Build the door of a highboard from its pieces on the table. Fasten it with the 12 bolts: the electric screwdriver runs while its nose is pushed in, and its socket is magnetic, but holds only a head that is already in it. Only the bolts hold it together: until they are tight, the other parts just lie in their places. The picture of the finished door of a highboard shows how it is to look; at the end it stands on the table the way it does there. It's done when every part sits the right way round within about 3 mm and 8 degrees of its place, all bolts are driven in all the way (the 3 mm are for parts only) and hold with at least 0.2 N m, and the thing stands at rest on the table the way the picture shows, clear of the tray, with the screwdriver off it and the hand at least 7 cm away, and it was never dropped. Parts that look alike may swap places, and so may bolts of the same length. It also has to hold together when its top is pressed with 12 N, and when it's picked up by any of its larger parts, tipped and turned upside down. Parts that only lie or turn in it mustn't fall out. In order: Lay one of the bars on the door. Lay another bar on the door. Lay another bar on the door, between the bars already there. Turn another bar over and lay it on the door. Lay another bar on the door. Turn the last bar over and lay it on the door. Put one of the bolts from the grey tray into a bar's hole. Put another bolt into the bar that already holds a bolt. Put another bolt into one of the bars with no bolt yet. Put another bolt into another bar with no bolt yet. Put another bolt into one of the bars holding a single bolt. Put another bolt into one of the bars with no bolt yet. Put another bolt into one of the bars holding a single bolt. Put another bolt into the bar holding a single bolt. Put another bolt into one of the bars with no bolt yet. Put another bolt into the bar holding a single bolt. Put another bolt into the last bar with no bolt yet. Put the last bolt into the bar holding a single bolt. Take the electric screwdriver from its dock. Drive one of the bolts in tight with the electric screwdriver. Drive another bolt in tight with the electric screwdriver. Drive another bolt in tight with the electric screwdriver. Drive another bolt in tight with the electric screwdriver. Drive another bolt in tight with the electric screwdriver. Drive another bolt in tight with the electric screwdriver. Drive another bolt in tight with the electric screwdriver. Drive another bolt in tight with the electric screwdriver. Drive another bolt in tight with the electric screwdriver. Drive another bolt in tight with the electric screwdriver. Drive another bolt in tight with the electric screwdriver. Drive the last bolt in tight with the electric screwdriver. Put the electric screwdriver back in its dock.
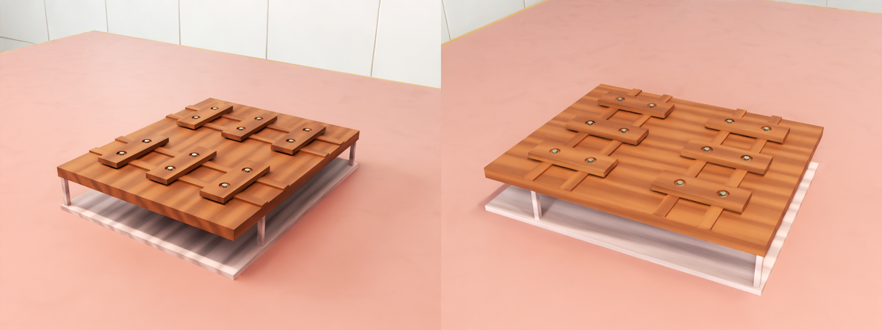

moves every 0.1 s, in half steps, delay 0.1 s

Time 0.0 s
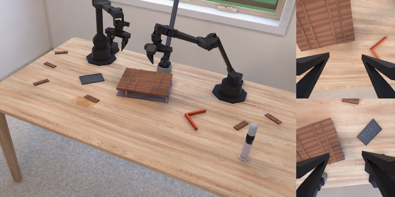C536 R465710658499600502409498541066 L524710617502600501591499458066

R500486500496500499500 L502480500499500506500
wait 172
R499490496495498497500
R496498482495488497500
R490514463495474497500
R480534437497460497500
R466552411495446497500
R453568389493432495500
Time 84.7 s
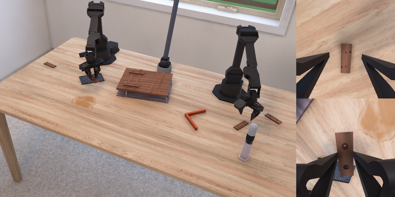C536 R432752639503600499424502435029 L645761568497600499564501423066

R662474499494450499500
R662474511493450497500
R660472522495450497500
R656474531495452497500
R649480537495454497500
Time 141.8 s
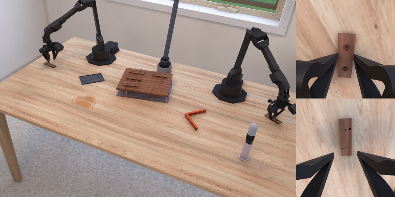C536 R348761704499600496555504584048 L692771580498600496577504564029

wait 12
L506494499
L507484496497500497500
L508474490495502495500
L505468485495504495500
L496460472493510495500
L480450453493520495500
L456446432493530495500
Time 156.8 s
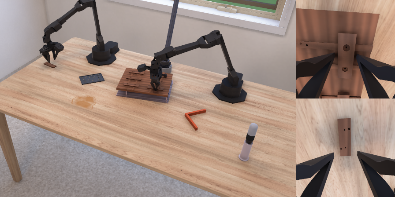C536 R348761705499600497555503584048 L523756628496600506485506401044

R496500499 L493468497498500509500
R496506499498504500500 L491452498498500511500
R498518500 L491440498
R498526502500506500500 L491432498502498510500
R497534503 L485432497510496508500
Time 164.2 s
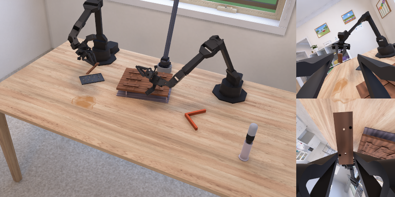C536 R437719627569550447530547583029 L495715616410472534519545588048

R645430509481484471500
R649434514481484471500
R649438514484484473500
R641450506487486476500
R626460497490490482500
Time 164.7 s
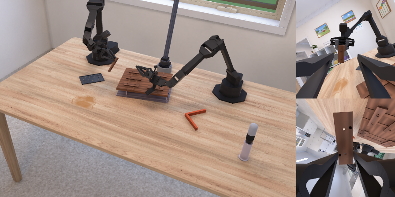C536 R466710627582531453529549582029 L495715616410472534519545588048

R601476486493494487500
R575480479494496491500
R553480480
R535480484
hold
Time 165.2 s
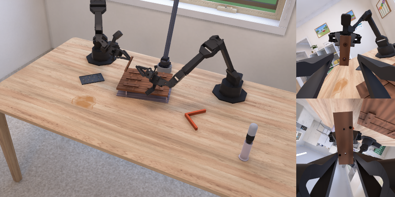C536 R485708626587524456529548583029 L495715616410472534519545588048

hold
hold
R507476496
hold
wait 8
L505458505496500509495
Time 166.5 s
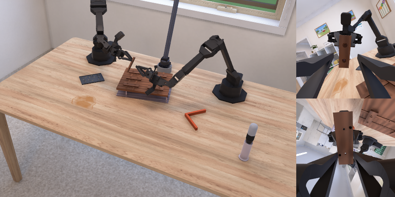C536 R487709626587523456529548583029 L495715616410472534519545588048

L499464506498500509500
L491470506499500506500
L481474508
L470474513499498506500
L462474514
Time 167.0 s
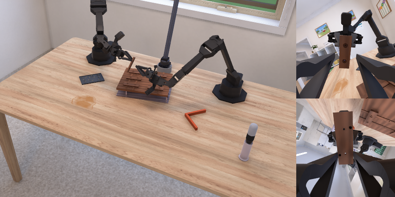C536 R487709626587523456529548583029 L494715617410471533518545588043

L459470517501500506500
L460468515501500506500
L468468511
L475470509
L481472508501500506460
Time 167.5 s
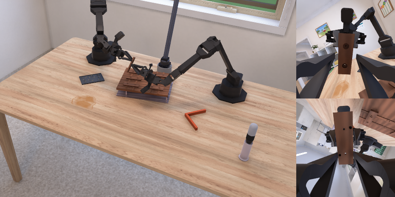C536 R487709626587523456529548583029 L488714619410471532517544588043

L487472507501500506460
L493474506501500506460
L495474505499500506467
hold
hold
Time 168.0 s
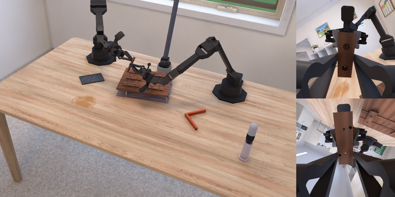C536 R487709625587523456529548583029 L486714619410471532517544588029

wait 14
R508478498493498497515
hold
hold
hold
R504476501 L501468504
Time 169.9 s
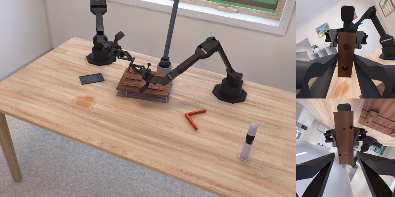C536 R487709625587523456529548583044 L485714619410471532517544588029

R497472505496500499500 L510458500498500509500
R488468509 L518454498496500511500
R478464513 L527458494494500511500
R465460518 L535460490490502510500
R449464521492500500500 L541464489484508510500
R440468523489496506500 L539474493475516508500
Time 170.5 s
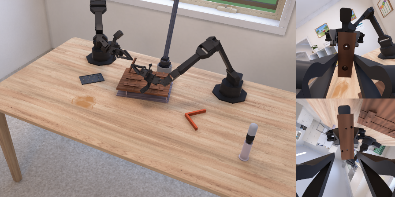C536 R485707627587524457528548583044 L488715619410471533518545587029

R432470525481490516500 L535486502467526507500
R427482524475482526500 L530494514458534505500
R429500522473474537500 L526496523452540506500
R432510519473468543521 L526506527448542505500
R432516519470464548500 L529508528446542506500
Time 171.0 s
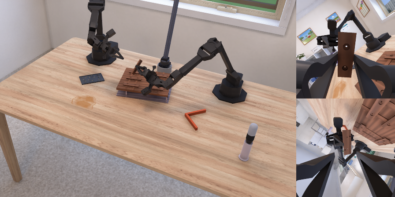C536 R472709632587533464511558581045 L494718622419482556534564569029

R433524521472460549500 L531506528444542506500
R431530523472458549500 L531506530442544507500
R432530525474456549500 L532508532442544509500
R434530525474454549500 L530510534442544509500
R436526524477454546500 L530510532443544510500
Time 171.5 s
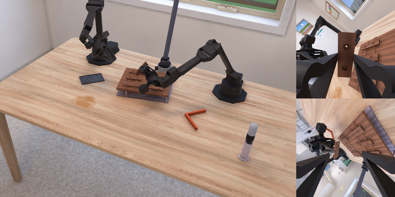C536 R460717637580557481468567567065 L500723628440507580547583528029

R435526522479454544500 L530510532443544510500
R438526524481454543500 L530506534441546513500
R440530527483452543500 L530494534440544515500
R444532533485450544500 L530490532440544515500
R443534539487448544500 L530490532440542515500
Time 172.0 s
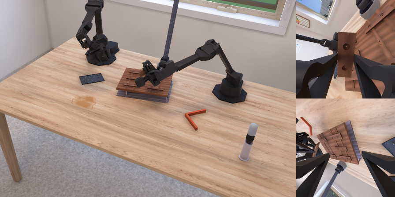C536 R448725644564577498431558542065 L507729634464537586546587482029

R445534541489446545500 L529488530440542517500
R446532543491444545500 L529488528438542518500
R448532544493444544500 L530490526438540518500
R449534546495444544500 L532496526440540515500
R449534548497444544500 L532500526440540515500
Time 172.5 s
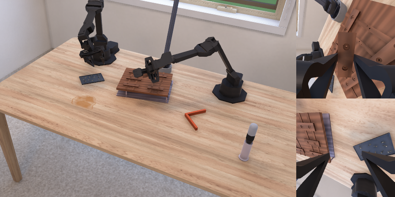C536 R437735652536592513407535509065 L513735639484567572531573439029

R451532550501444543500 L532504524440538515500
R455528549503446540500 L532504524440538515500
R458524544504452536500 L531500522440538515500
R465518536503460530500 L531500518440538515500
R473510526503470522500 L530500514440536515500
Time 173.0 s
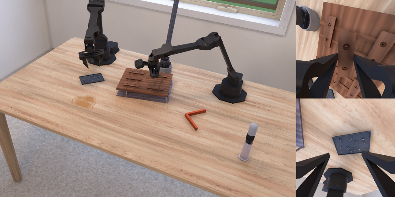C536 R427744661504597524404510476065 L520742643496590543508544410029

R483502516499480515500 L527500512444532516500
R493494508498488509500 L523502513450528515500
R498490502 L519508514460522513500
L513516512473516508500
L508518510483508506500
